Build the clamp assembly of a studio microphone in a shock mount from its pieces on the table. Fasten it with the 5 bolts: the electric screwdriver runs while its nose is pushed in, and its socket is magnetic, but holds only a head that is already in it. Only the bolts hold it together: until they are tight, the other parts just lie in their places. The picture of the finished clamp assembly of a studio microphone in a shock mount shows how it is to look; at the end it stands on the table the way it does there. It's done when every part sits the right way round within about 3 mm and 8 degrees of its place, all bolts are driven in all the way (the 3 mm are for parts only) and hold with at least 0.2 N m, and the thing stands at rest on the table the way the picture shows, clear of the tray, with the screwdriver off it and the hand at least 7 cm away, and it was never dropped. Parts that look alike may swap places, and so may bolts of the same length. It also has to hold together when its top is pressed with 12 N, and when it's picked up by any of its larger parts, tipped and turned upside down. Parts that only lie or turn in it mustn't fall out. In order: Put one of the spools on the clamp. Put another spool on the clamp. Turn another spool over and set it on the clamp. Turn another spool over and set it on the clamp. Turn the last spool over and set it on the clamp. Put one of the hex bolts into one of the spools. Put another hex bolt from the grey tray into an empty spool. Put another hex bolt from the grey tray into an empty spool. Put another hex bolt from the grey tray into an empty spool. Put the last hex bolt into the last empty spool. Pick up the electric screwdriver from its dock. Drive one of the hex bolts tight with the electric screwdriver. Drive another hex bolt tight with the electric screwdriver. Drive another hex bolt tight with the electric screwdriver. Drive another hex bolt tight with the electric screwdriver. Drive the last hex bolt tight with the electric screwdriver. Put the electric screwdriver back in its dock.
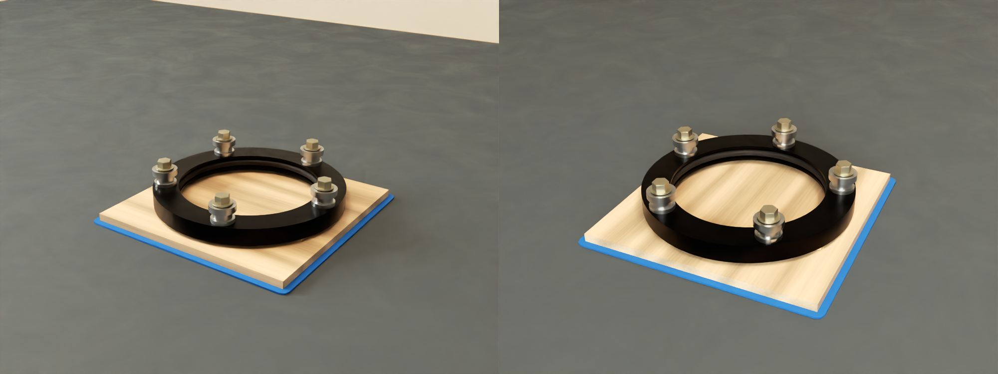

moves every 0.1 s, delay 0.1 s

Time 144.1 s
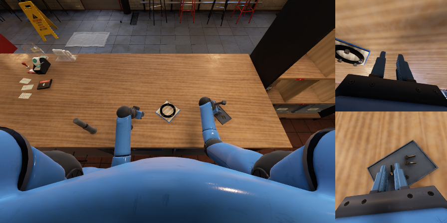C562 R605709359570571510514500401019e559647276 L455696347516589543406500535029e449652243 E500562

R500501499500500500481
hold
hold
hold
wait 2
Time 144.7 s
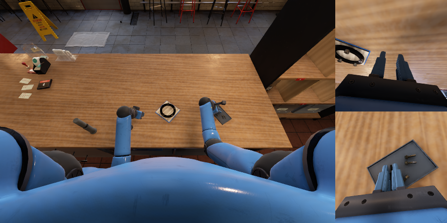C562 R605709359570571510514500401011e559647276 L455696347516589543406500535029e449652243 E500562

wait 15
R500498500
R500491500500500501500
R497481501501501503500
R489471502502503507500
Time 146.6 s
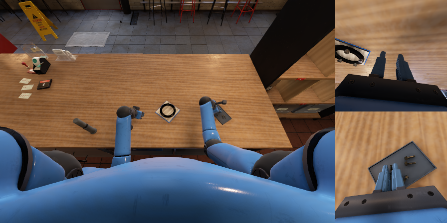C562 R604705359568572510514501401011e559647275 L455696347516589543406500535029e449652243 E500562

R477468503502505511500
R462475505503506515500
R451484508503507518500
R446492510504508521500
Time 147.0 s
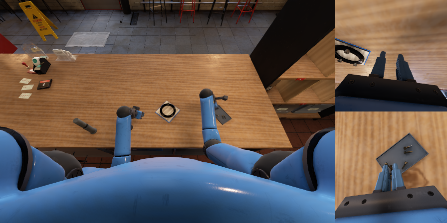C562 R589694361552585508504507400011e557647277 L455696347516589543406500535029e449652243 E500562

R445497510504509523500
R446498510504509523500
R447498509504509524500
R447498508505509525500
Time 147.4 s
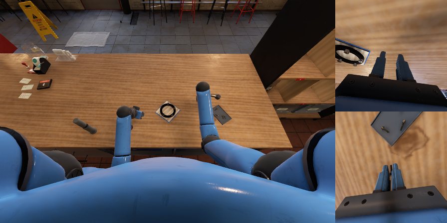C562 R565693365522597509488512401011e555645280 L455696347516589543406500535029e449652243 E500562

R448498508505510525500
R448499508505510524500
R447499509505509524500
R445500508505509524500
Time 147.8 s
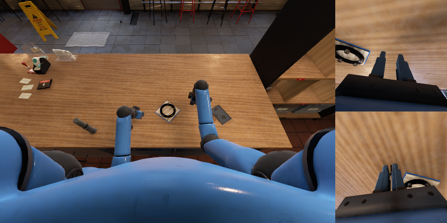C562 R543692369488598516470512405011e555645280 L455696347516589543406500535029e449652243 E500562

R445500508505509524500
R445500508504508522500
R447501507504507520500
R453503506503506516500
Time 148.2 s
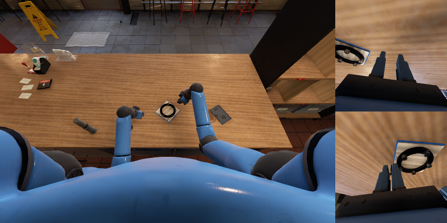C562 R519693372460588525456505410011e552646279 L455696347516589543406500535029e449652243 E500562

R461507505503505513500
R471511504502504509500
R482514502501503506500
R491513502
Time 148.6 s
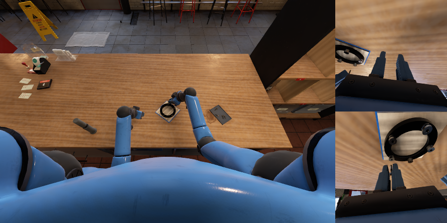C562 R506697374450581530450501413011e551646278 L455696347516589543406500535029e449652243 E500562

R497510500
R500505500
hold
hold
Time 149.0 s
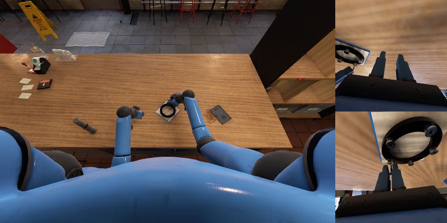C562 R505700374449581530450501413011e550646278 L455696347516589543406500535029e449652243 E500562

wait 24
R500501500
R500502500
R500502500
R500502500
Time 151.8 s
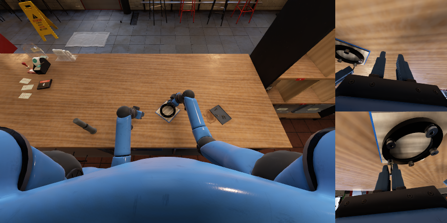C562 R505700374449581530450501413011e550646278 L455696347516589543406500535029e449652243 E500562

R500502500
hold
R500501500
hold
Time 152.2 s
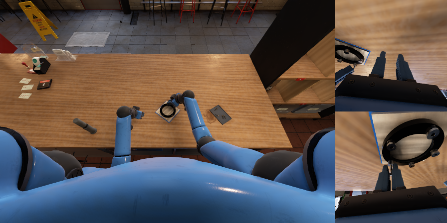C562 R505701374449581530450501413011e550646279 L455696347516589543406500535029e449652243 E500562

hold
R500500500
hold
R500501500
hold
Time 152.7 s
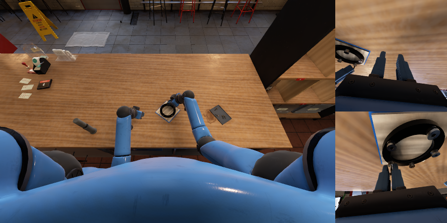C562 R505701374449581530450501413011e550645279 L455696347516589543406500535029e449652243 E500562

hold
R500500499
hold
hold
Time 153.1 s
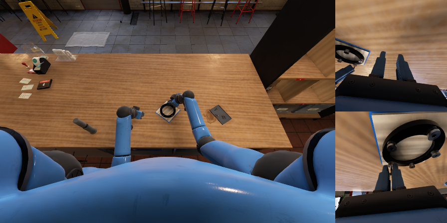C562 R505702374449581530450501413011e550646278 L455696347516589543406500535029e449652243 E500562

hold
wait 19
R500501500
R500503500
R500505500
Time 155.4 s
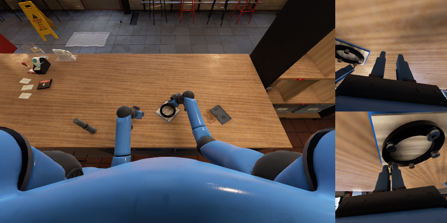C562 R505702374449581530450501413011e550646279 L455696347516589543406500535029e449652243 E500562

R501505499
R501504499
R500503500
hold
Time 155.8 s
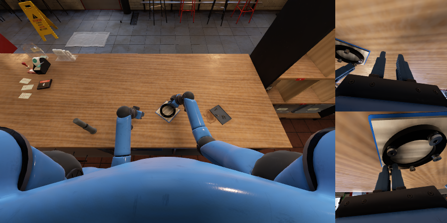C562 R506704374449581530450501413011e550645279 L455696347516589543406500535029e449652243 E500562

R500501500
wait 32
R500501500500500500515
R500501500500500500508
hold
hold
